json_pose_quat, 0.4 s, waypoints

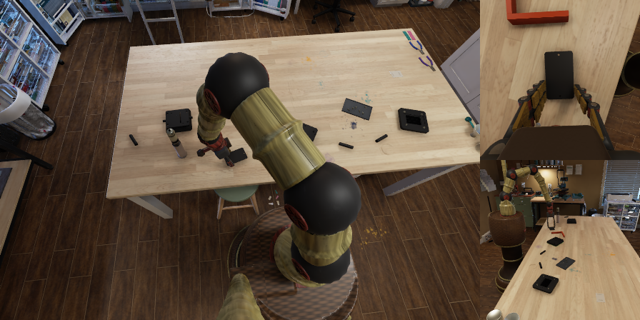R 478 201 29, 9 -22 -97, -95 -32 -1, 61. Base. Camera 38 190 958, 42 -4 -91, -9 -100 0
{"arm": {"position": [0.478, 0.201, 0.029], "rotation": [0.063, 0.805, -0.581, 0.100], "gripper": 0.061}, "base": [0.000, 0.000, 0.000]}

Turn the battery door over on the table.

{"arm": {"position": [0.478, 0.201, 0.023], "rotation": [0.062, 0.805, -0.581, 0.098], "gripper": 0.052}, "base": [0.000, 0.001, 0.000]}
